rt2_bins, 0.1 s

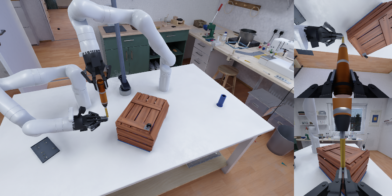R 416 -221 184, 0 99 -16, 100 0 0, 2. L 415 -197 401, 47 7 -88, -14 99 0, 31. Camera 1016 -216 807, -71 29 -64, 36 93 3

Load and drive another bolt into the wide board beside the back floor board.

0 128 128 128 128 128 128 205 128 128 128 128 128 128 252
